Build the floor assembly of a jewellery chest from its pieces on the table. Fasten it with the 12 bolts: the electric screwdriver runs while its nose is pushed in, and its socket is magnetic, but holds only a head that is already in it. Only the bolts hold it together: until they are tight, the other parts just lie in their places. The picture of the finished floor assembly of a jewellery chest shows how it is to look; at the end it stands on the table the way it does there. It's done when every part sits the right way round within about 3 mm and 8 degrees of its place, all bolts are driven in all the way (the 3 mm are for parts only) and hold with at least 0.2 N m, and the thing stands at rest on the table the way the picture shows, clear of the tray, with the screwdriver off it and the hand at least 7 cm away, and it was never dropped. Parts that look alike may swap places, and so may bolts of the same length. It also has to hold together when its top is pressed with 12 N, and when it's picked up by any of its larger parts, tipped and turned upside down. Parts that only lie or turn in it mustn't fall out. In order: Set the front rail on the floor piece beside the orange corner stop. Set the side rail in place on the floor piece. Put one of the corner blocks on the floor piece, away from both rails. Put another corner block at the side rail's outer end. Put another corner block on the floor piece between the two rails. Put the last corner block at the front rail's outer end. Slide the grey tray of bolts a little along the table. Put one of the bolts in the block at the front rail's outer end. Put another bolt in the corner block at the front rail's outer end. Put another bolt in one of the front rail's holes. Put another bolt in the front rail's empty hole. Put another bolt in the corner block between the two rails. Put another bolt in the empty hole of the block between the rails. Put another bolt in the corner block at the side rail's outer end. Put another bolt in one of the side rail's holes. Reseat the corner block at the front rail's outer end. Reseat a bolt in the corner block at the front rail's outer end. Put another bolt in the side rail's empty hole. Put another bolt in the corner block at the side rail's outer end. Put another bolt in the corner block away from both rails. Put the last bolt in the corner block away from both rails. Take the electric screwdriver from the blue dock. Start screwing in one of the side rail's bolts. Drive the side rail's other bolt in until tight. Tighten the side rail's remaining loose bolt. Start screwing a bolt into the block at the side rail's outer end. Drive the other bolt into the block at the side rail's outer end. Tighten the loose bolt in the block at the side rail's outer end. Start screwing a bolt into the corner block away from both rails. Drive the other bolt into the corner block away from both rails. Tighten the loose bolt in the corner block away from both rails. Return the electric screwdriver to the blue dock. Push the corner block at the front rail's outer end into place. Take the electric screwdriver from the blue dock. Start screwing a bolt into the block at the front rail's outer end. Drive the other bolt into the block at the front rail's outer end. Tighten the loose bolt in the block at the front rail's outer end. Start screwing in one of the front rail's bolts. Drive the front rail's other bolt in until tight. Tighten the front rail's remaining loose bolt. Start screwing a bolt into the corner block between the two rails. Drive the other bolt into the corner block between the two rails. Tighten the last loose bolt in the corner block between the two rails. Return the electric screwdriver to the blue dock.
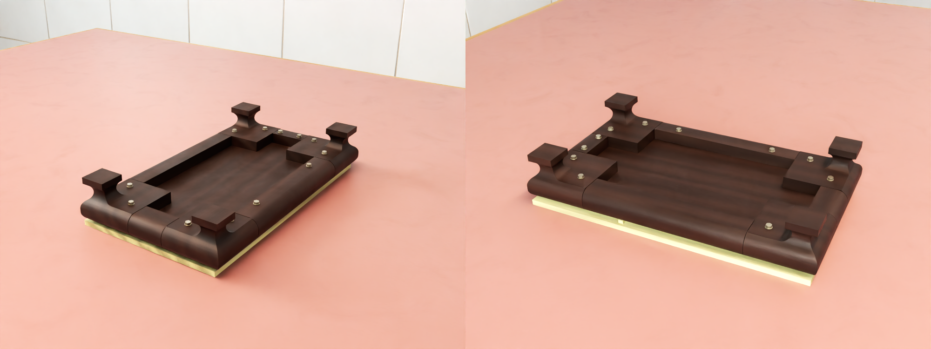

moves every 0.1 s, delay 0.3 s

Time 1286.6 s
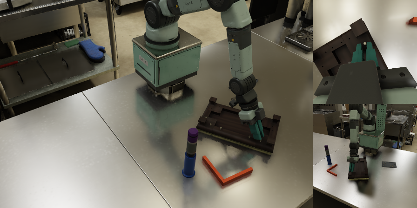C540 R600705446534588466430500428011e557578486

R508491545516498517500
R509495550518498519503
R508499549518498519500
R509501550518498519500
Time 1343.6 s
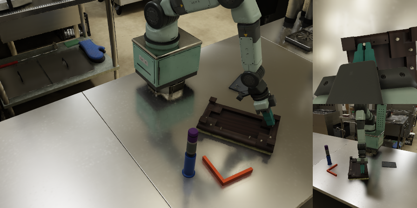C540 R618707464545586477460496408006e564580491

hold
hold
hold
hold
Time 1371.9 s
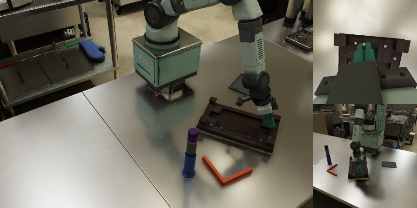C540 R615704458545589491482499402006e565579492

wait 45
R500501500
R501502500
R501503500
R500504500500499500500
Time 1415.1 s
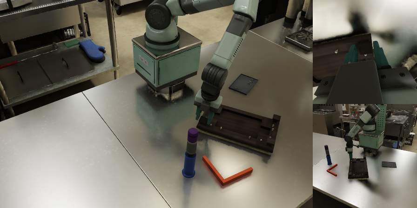C540 R548705466494600505410492542038e581586509

R500500500499500500462
R500500500500500500500
hold
hold
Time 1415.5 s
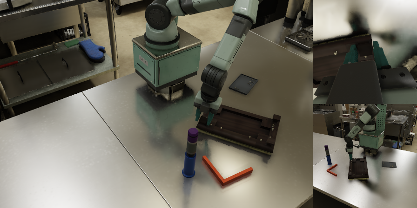C540 R548706466494600504410493542041e581586509

hold
hold
hold
hold
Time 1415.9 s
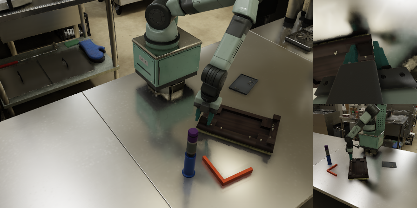C540 R548706466494600505410492542028e581586509

hold
hold
hold
hold
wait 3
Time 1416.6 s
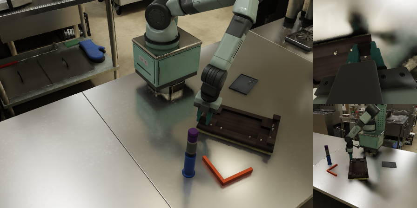C540 R548706466494600505410492542027e581586509

hold
R501499500
R501498500
hold
R501498500
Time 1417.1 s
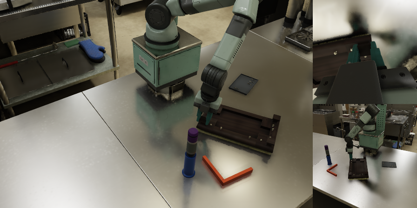C540 R548706466493600505410492542027e581586509

R501498500
hold
R501498500
hold
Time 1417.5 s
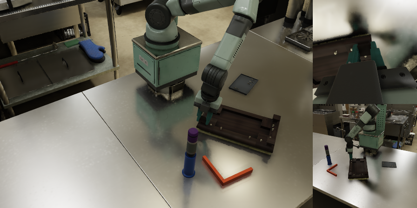C540 R548705466493600504410492542027e581586509

hold
hold
hold
hold
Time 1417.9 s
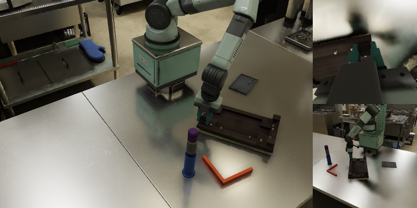C540 R548705466493600504410492543027e581586510

hold
hold
hold
hold
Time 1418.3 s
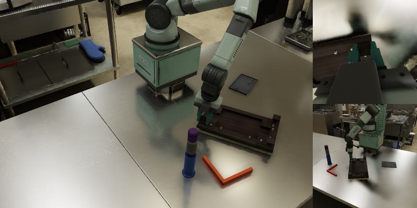C540 R548705466493600504410492543027e581586510

hold
hold
hold
hold
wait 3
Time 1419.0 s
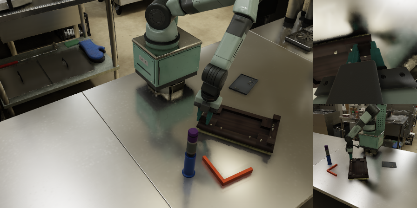C540 R548705466493600504410492543027e581586510

hold
hold
hold
hold
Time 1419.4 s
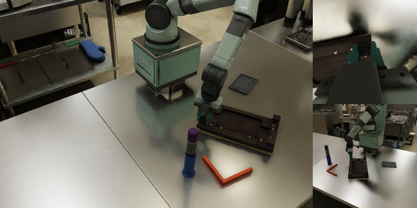C540 R548705466493600504410492543027e581586510

hold
hold
hold
hold
hold
